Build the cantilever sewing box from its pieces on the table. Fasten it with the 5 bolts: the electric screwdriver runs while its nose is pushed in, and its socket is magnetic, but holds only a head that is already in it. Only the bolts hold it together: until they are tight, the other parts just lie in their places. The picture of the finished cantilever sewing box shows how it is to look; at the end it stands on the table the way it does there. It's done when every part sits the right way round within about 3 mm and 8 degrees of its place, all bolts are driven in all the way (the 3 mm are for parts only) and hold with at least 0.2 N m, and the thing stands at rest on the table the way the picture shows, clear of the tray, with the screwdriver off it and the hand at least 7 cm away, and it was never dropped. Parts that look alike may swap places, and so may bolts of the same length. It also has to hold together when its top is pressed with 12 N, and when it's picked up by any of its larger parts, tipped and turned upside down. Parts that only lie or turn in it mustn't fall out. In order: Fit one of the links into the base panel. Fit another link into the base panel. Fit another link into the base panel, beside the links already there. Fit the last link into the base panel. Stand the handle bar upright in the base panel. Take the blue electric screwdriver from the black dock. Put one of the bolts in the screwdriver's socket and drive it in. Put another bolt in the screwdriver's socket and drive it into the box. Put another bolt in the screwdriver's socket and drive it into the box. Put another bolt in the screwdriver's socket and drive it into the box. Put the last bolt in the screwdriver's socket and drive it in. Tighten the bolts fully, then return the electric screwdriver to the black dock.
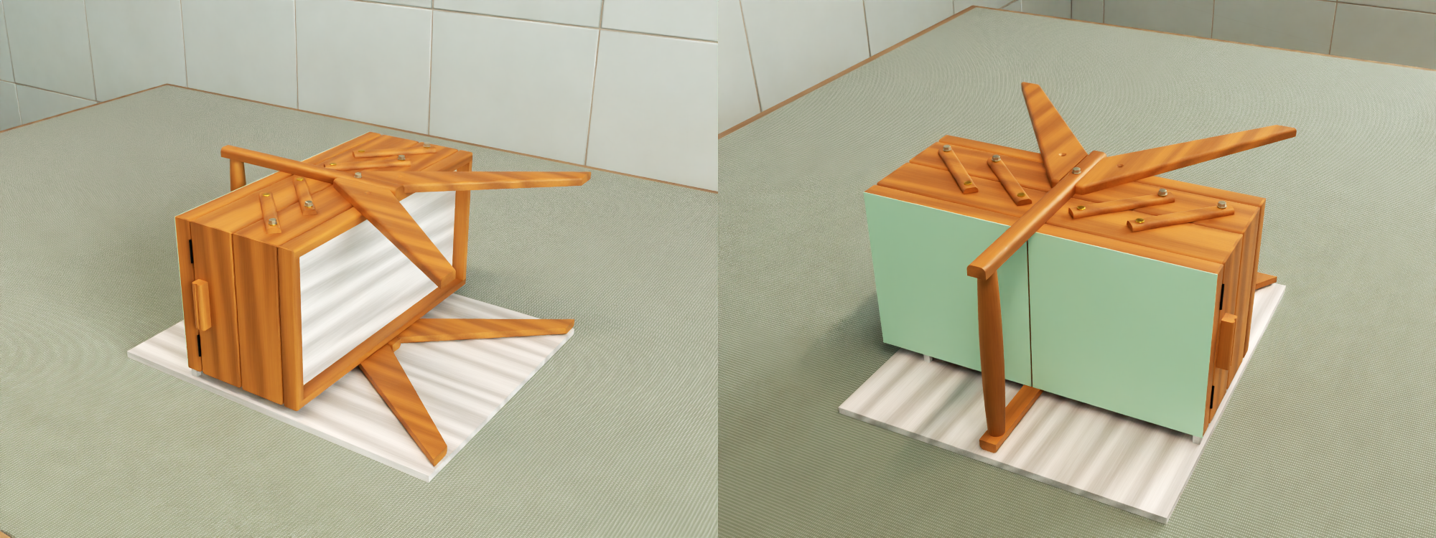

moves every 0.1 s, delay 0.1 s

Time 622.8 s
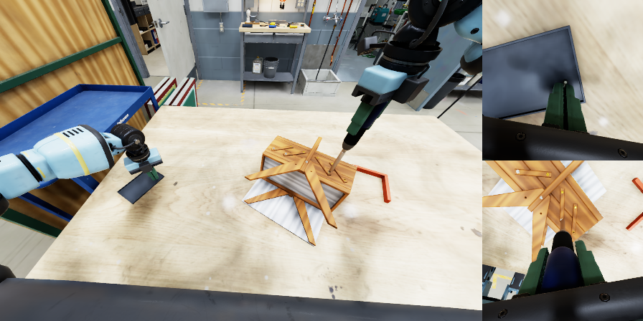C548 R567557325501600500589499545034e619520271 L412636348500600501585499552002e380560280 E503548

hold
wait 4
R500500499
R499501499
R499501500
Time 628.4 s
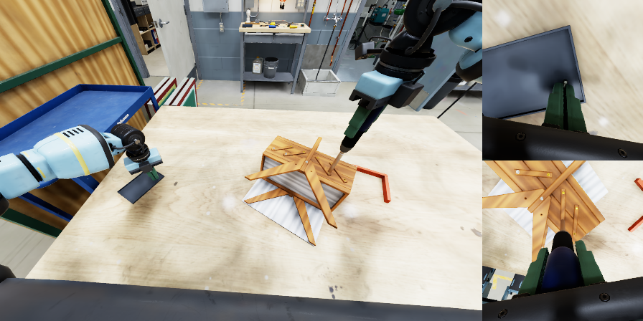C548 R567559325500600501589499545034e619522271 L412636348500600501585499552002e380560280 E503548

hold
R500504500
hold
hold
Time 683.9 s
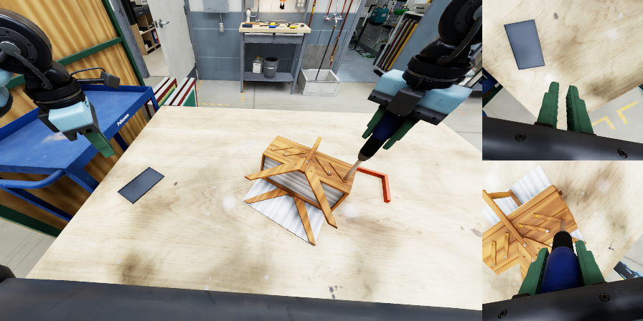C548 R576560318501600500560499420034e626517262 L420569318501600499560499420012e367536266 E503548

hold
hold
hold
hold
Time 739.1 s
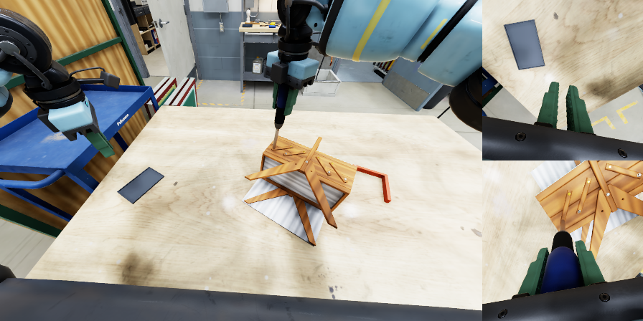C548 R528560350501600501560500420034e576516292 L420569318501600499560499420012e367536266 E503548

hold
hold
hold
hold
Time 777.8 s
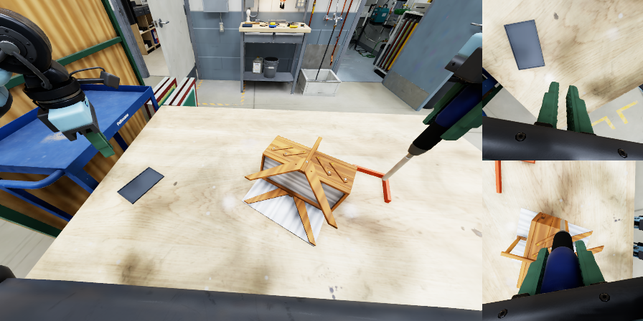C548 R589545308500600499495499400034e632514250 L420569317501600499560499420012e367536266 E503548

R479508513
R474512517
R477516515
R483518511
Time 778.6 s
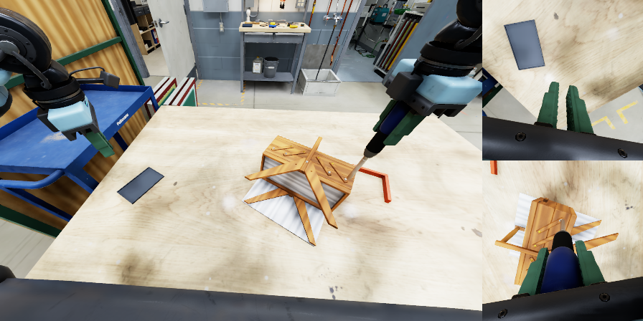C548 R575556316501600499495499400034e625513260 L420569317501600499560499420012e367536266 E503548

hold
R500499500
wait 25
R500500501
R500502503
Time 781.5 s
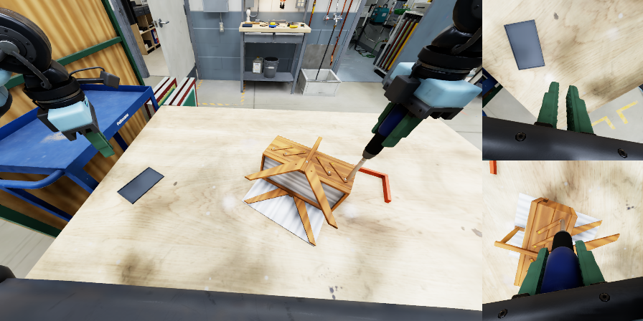C548 R576557316500600499495499400034e626514260 L420569317501600499560499420012e367536266 E503548

R499503503
R499503502
R500502501
R500501500
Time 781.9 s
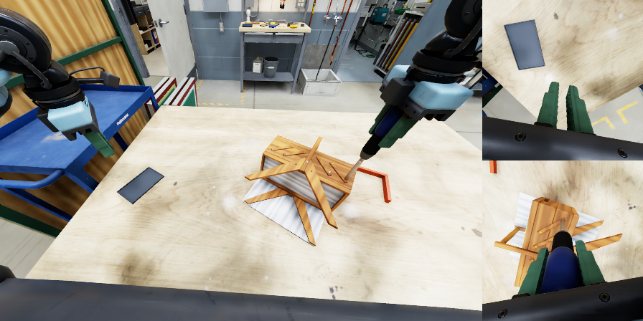C548 R575558318501600499495499400034e625514261 L420569317501600499560499420012e367536266 E503548

hold
R499502501
hold
R500502499
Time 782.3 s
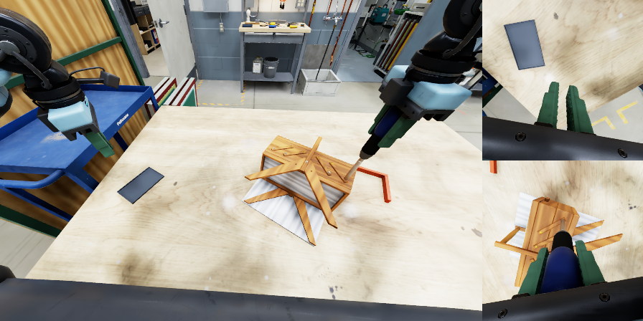C548 R575558318501600499494499400034e625514261 L420569317501600499560499420012e367536266 E503548

R501501499
hold
R502502500
R501502501
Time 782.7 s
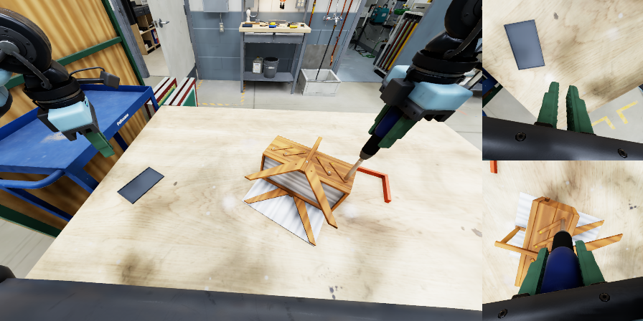C548 R575558318500600500495500400034e625514261 L420569317501600499560499420012e367536266 E503548

R501502502
R499502502
R499502501
R499502500
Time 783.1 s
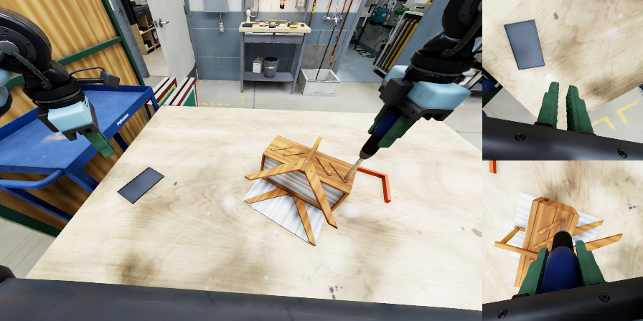C548 R575559318501600498494499400034e625515261 L420569317501600499560499420012e367536266 E503548

hold
R500502500
R501504500
R500507500
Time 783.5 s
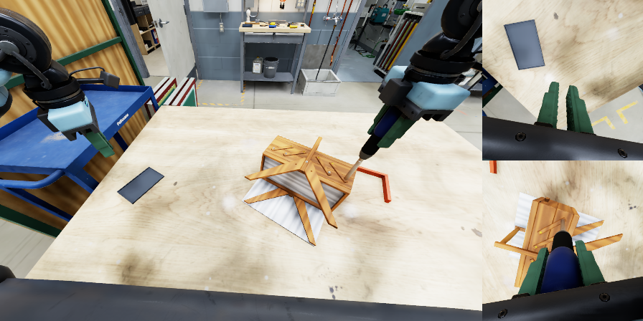C548 R575559318501600499494499400034e625514261 L420569317501600499560499420012e367536266 E503548

R500508500
R500507501e500499499
R500505501
hold
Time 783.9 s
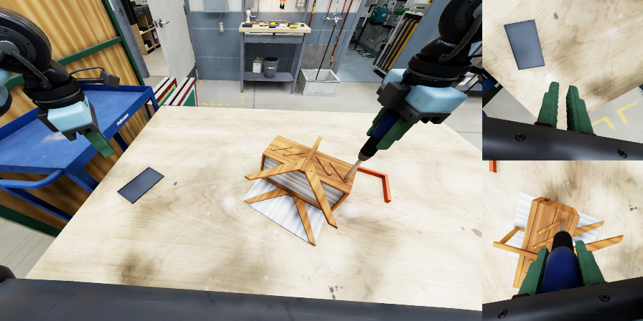C548 R575560318501600499496499400034e625514261 L420569317501600499560499420012e367536266 E503548

hold
hold
hold
hold
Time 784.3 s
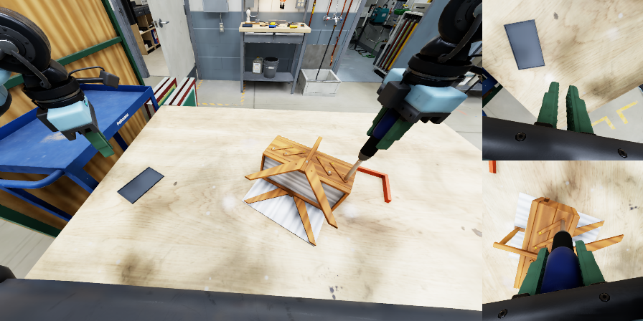C548 R575560318501600499495499400034e625514261 L420569317501600499560499420012e367536266 E503548

hold
hold
hold
hold
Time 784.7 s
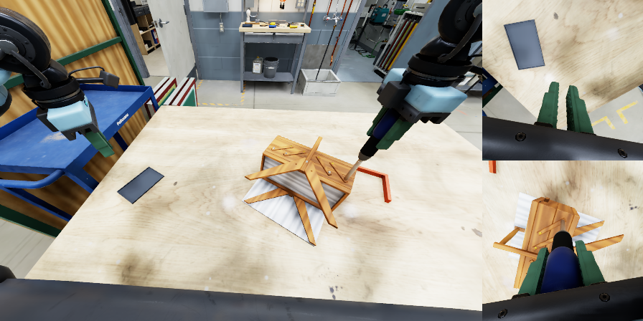C548 R575560318501600499495499400034e625514261 L420569317501600499560499420012e367536266 E503548

hold
hold
hold
hold
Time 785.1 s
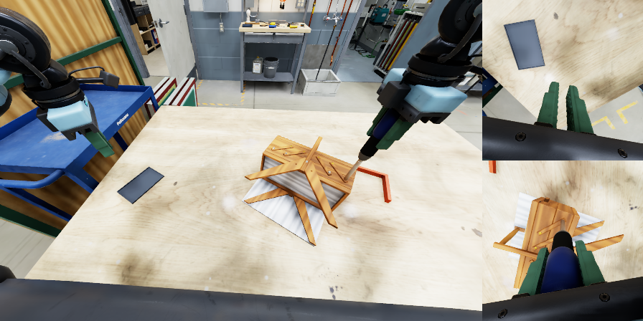C548 R575560318501600499495499400034e625514261 L420569317501600499560499420012e367536266 E503548

hold
hold
hold
hold
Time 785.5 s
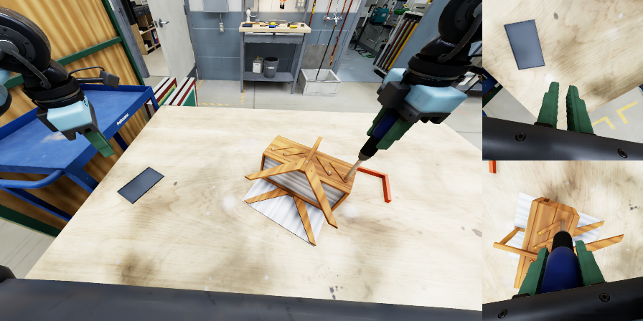C548 R575560318501600499495499400034e625514261 L420569317501600499560499420012e367536266 E503548

R500502500
R499495500
R502486499
R507476496
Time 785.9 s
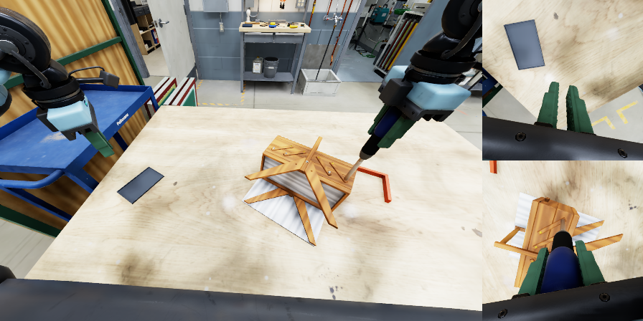C548 R575558318501600499495499400034e625513261 L420569317501600499560499420012e367536266 E503548

R513471490
R520475485
R523482484
R520489485
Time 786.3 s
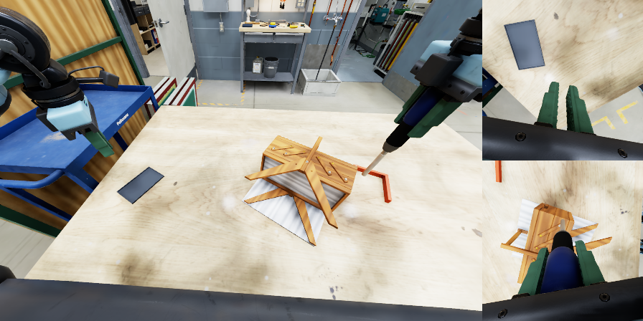C548 R583547312500600499494499400034e629512254 L420569317501600499560499420012e367536266 E503548

R515493488
R510496492
R506497496
R503498499
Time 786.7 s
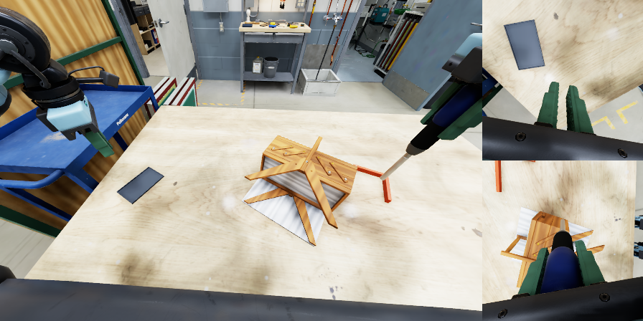C548 R588545308500600499495499400034e632513250 L420569317501600499560499420012e367536266 E503548

R501499500
hold
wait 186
B500499500
B500497499
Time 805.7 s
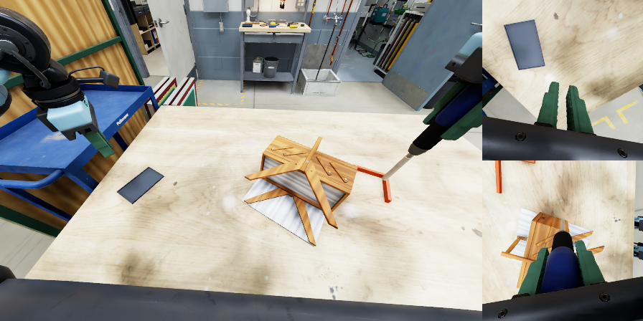C548 R589545308500600499495499400034e632514250 L420569317501600499560499420012e367536266 E503548

B499494498
B499491497
B499488496
B498485495
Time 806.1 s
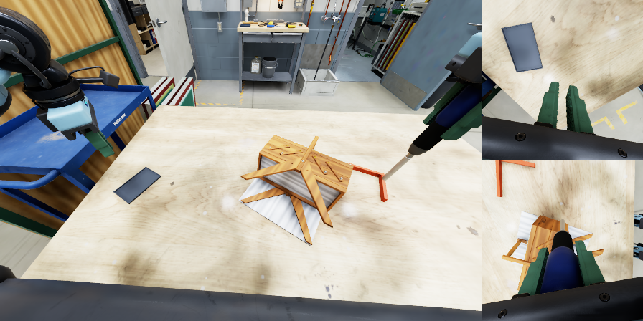C548 R589545308501600499495499400034e631514250 L420569317501600499560499420012e367536266 E503548

B498482494
B498480493
B497477492
B497475491
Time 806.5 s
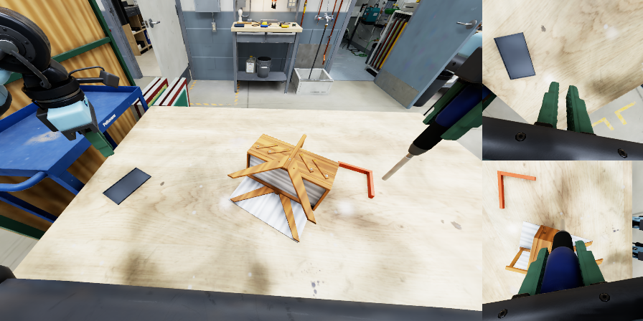C548 R589545308500600499495499400034e630514250 L420569317501600499560499420012e366536266 E503548

B497473490
B497471490
B496469490
B496468489
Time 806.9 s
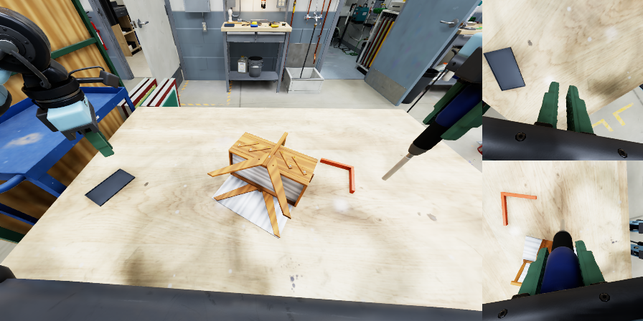C548 R589545308500600499495499400034e632513249 L420569317501600499560499420012e367536266 E503548

B496466488
B496464487
B496463487
B496463487
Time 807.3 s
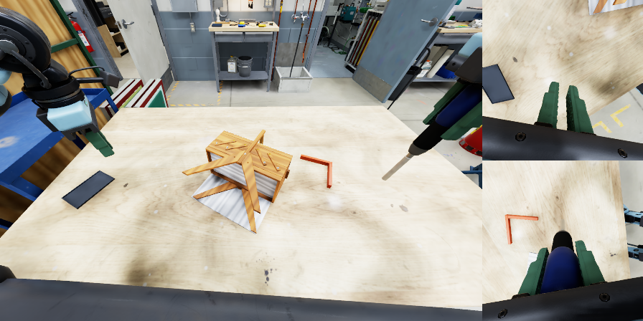C548 R589545308500600499494499400034e630514250 L420569317501600499560499420012e365536266 E503548

B495462487
B495461487
B495461487
B496461487
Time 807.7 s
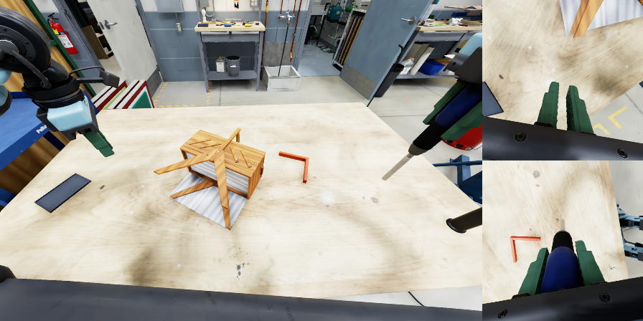C548 R589545308500600499494499400034e630514251 L420569317501600499560499420012e365536266 E503548

B496461486
B495462486
B495463487
B496463488
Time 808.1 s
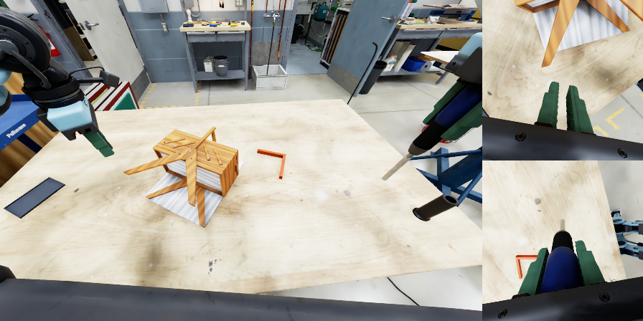C548 R589545308500600499495499400034e629514250 L420569317501600499560499420012e365536266 E503548

B496464488
B496465488
B496467488
B496469489
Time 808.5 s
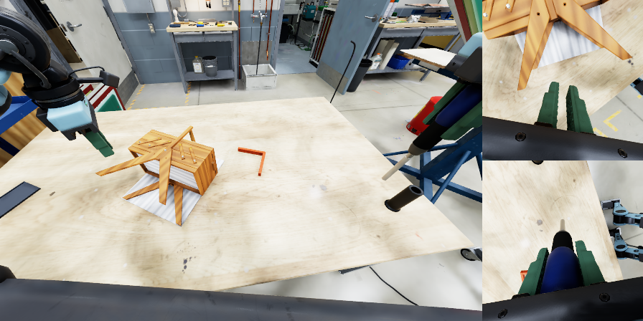C548 R589545308500600499495499400034e630514250 L420569317501600499560499420012e365536266 E503548

B496470490
B497472490
B497474491
B498477492
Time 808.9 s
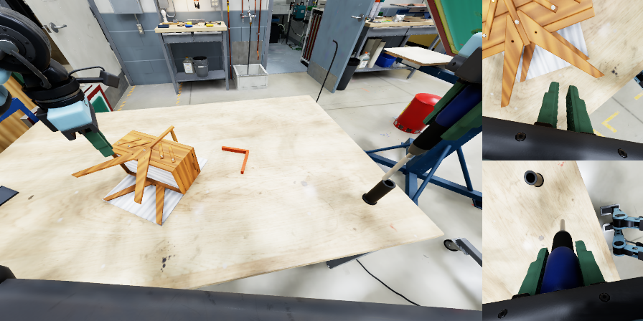C548 R589545308500600499495499400034e630514250 L420569317501600499560499420012e365536266 E503548

B498479493
B498482494
B498484495
B498487495
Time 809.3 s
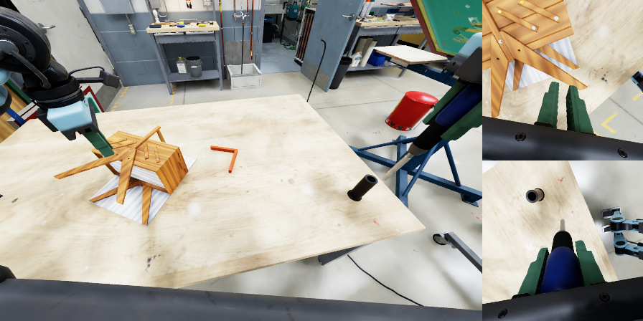C548 R589545308500600499495499400034e631514250 L420569317501600499560499420012e366536266 E503548

B499490496
B499493497
B500496499
hold
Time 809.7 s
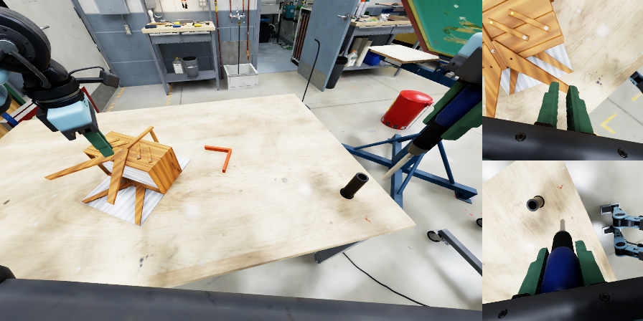C548 R589545308500600499495499400034e631514250 L420569317501600499560499420012e367536266 E503548

hold
hold
hold
hold
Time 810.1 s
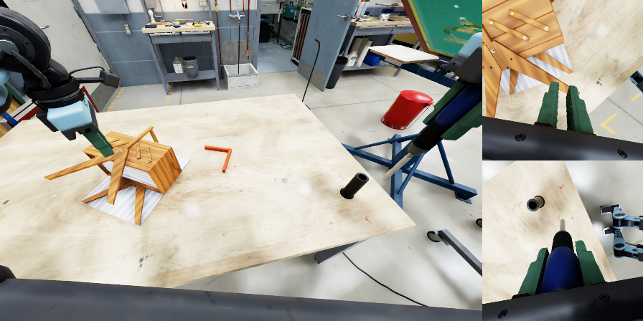C548 R589545308500600499495499400034e632514250 L420569317501600499560499420012e367536266 E503548

hold
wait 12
E490497
E466491
E433482
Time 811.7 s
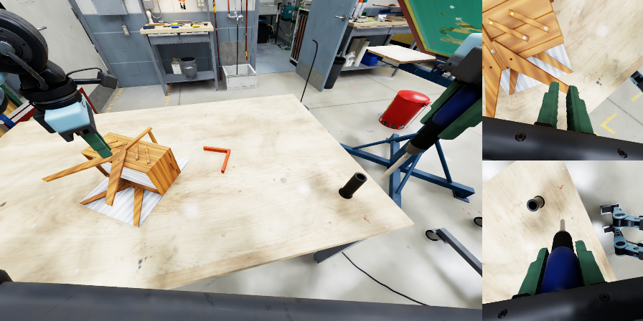C548 R585545312500600499499499400034e631514255 L417569313501600499563499423012e366536260 E501547

E401474
E378467
E369465
E376467
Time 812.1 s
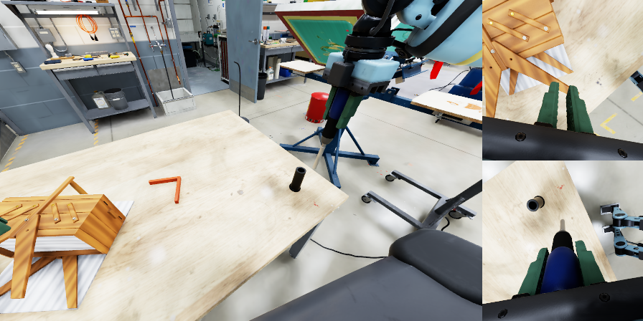C541 R546547337501600499538499408034e610516303 L390571273501600500589499454012e365538203 E477541

E399473
E434482
hold
hold
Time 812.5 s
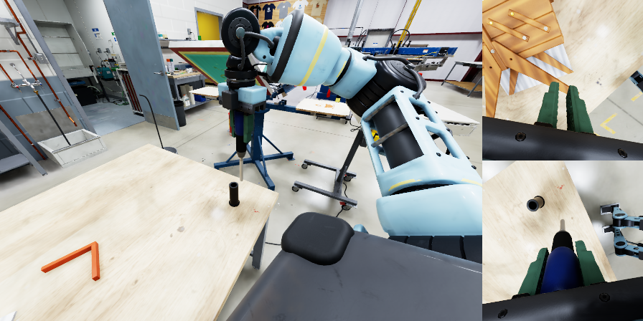C535 R498550346501600500573499431034e570519341 L382574223501600500600499494012e387541149 E454535

hold
hold
hold
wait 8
R498502506500502500500
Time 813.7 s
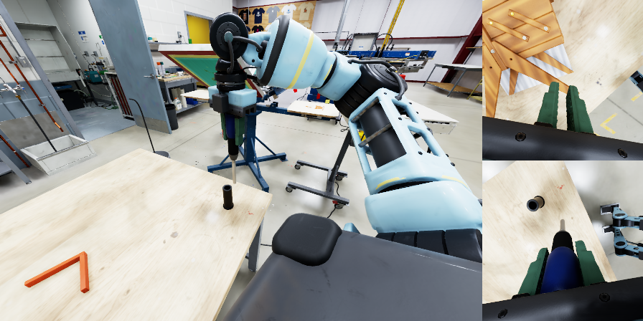C535 R494550345501600500574499433034e567519342 L382574220501600500600499497012e389541146 E452534

R495505514500505500500
R492510520500510500500
R491514525500516500500
R490518526500521500500
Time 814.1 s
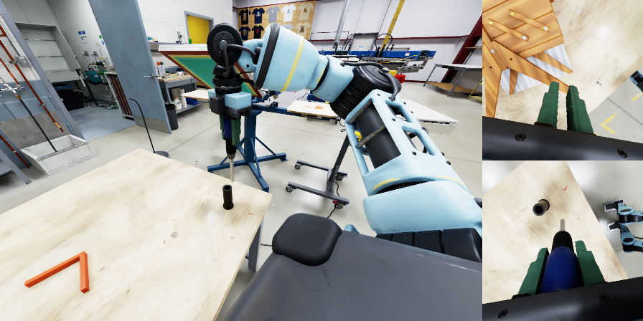C535 R492554352501600499566499425034e565520343 L382574220501600500600499497012e389541146 E452534

R490521526501523500500
R491522524501522500500
R493522521500520500500
R494522516500517500500
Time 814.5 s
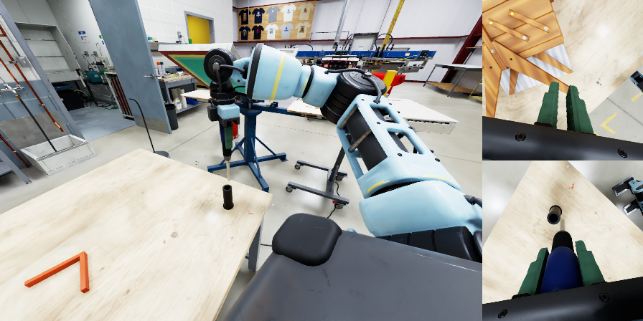C535 R488563363501600499538499407034e561522345 L382574220501600500600499497012e389541146 E452534

R495521511501513500500
R497518506500507501500e499503501
R499514502
R501507500500500500500
